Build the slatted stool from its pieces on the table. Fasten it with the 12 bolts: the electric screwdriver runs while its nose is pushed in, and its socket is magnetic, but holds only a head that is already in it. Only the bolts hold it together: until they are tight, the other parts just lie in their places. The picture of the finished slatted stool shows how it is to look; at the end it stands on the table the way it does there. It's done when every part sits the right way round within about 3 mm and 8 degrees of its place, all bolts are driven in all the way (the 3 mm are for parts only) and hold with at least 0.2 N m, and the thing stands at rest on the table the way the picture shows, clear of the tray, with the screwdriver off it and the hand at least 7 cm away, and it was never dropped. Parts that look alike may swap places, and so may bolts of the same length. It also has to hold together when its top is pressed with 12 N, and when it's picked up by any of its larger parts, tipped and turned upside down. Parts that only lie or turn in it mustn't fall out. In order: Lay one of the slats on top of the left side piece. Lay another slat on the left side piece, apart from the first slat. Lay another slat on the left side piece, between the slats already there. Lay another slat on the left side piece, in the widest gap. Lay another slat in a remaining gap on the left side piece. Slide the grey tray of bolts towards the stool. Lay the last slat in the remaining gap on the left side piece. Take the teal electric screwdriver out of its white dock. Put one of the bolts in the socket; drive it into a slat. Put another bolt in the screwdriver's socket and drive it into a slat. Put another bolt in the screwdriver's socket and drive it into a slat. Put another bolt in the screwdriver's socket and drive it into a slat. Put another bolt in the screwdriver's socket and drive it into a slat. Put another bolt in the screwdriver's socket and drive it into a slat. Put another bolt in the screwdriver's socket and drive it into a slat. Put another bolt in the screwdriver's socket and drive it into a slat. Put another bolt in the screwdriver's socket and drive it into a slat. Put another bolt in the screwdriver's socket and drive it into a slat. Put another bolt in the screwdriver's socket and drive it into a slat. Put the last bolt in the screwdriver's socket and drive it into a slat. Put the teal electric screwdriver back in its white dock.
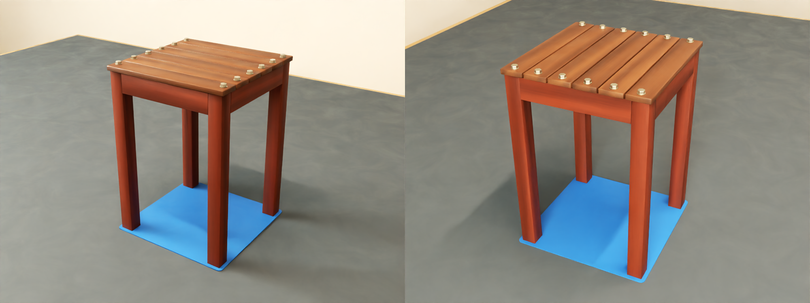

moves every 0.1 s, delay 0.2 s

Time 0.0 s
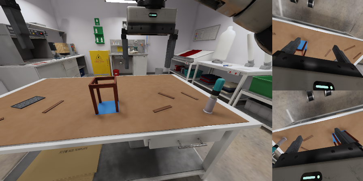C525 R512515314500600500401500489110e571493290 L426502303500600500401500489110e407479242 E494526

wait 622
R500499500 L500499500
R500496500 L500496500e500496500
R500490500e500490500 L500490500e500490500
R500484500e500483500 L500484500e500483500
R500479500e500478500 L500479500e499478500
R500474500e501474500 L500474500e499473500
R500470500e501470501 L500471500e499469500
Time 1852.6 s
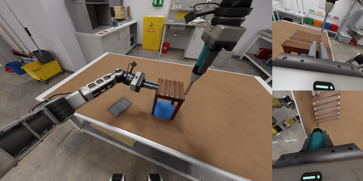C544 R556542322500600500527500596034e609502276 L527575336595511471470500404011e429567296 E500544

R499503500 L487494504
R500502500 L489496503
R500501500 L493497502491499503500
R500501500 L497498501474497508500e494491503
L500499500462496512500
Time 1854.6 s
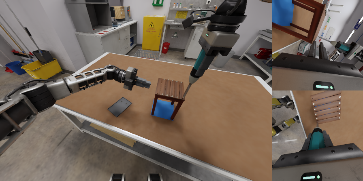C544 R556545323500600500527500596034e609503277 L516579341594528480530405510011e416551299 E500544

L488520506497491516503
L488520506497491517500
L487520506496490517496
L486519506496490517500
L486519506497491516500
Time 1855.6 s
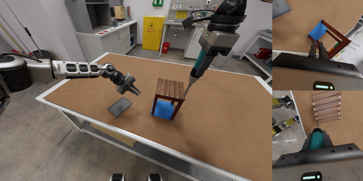C544 R556545323500600500527500596034e609503277 L503599346566575501569439538011e417529302 E500544

L485518505497490517500
L486518504497490516500
L486518504496491516500e522493505
L485518504496491517500e519502505
L485517503496491517500e517508504
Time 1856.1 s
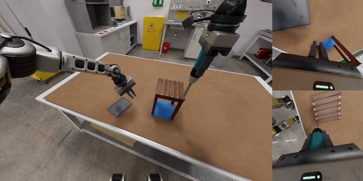C544 R556545323500600500527500596034e609503277 L495609349540591505576464555011e428521305 E500544

L485516503496491516500e516512503
Re499499499 L485516503497491516500e515514503
L487514503497492514500
L490514502498493511500e514514502
Re500501500 L492515501498495508500
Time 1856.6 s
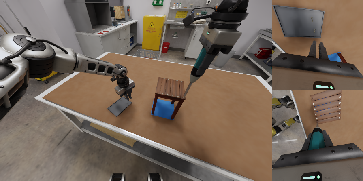C544 R556542321500600500527500596034e609500275 L486616350509600502571493570011e436525306 E500544

L495513501499497505500e507514501
Re500496500 L499511501
L500512498
L500507501500500500500
L499507499
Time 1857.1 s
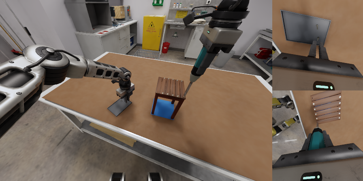C544 R556542322500600500527500596034e609499275 L484622350500600500568500573011e440530306 E500544

L500502500
hold
hold
hold
hold
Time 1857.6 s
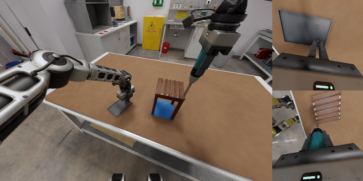C544 R556544323500600500527500596034e609502276 L484626351500600500568500573011e441534307 E500544

hold
hold
hold
hold
hold
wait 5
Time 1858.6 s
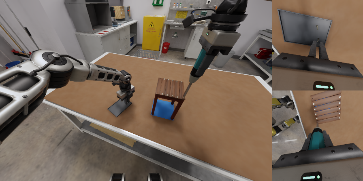C544 R556544323500600500527500596034e609502276 L484626351500600500568500573011e441534307 E500544

hold
hold
hold
hold
hold
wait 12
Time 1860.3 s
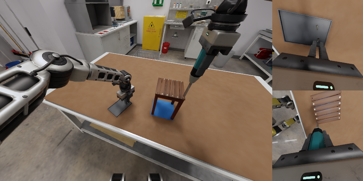C544 R556544323500600500527500596034e609502276 L484626351500600500568500573011e441534307 E500544

hold
hold
hold
hold
hold
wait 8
